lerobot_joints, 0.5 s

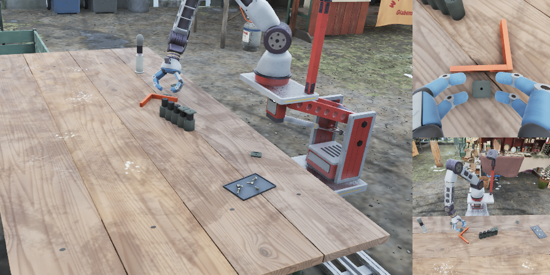R joints 36 42 121 70 36 -60, 753 -168 791, 36 41 -84, 75 -66 0, 47, tips 18 -32 131, 18 31 130, -18 32 130, -18 -32 130. Torso joints 380. Base. Camera 1541 1689 1544, -43 -79 -44, -89 45 7
{"j1.pos": 36.3, "j2.pos": 41.8, "j3.pos": 121.5, "j4.pos": 69.8, "j5.pos": 35.5, "j6.pos": -60.1, "grip.pos": 37, "thumb_x.pos": 18.4, "thumb_y.pos": -31.8, "thumb_z.pos": 131.1, "index_x.pos": 18.4, "index_y.pos": 31.0, "index_z.pos": 130.3, "middle_x.pos": -18.4, "middle_y.pos": 31.5, "middle_z.pos": 130.5, "ring_x.pos": -18.4, "ring_y.pos": -31.5, "ring_z.pos": 130.4, "t1.pos": 380.0, "forward.pos": 0.0, "left.pos": 0.0, "turn_left.pos": 0.0}

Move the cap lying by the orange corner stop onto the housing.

{"j1.pos": 34.8, "j2.pos": 44.4, "j3.pos": 120.9, "j4.pos": 73.7, "j5.pos": 34.5, "j6.pos": -63.1, "grip.pos": 37, "thumb_x.pos": 18.4, "thumb_y.pos": -31.4, "thumb_z.pos": 130.8, "index_x.pos": 18.4, "index_y.pos": 30.6, "index_z.pos": 130.2, "middle_x.pos": -18.4, "middle_y.pos": 31.6, "middle_z.pos": 130.4, "ring_x.pos": -18.4, "ring_y.pos": -31.6, "ring_z.pos": 130.3, "t1.pos": 380.0, "forward.pos": 0.0, "left.pos": -0.2, "turn_left.pos": 0.0}
